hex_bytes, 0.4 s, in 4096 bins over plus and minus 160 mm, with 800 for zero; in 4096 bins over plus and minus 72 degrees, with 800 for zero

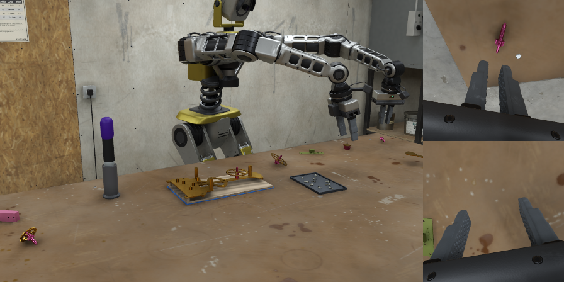R 444 343 1385, 26 96 6, 24 -1 -97, 59. L 689 369 1713, -1 99 17, -100 0 -5, 14. Base. Camera 450, 0 25 97, 100 1 0

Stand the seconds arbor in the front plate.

8008008008008008007597FB8519E08027FF80FDE4800800800
